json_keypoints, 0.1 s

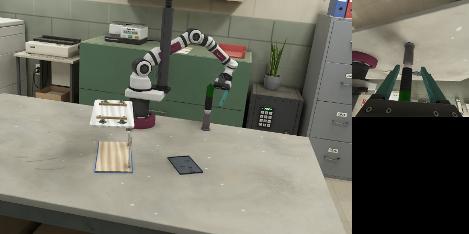R -107 362 128, 67 -23 -71, 32 95 0, 58. Camera 1778 473 669, -94 -15 -32, -19 98 9
{"arm": {"points": [-187.3, 388.7, 213.0, -119.4, 324.9, 128.0, -94.7, 398.4, 128.0]}}

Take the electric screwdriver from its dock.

{"arm": {"points": [-180.7, 380.4, 213.7, -113.9, 315.6, 128.7, -87.4, 388.5, 129.3]}}
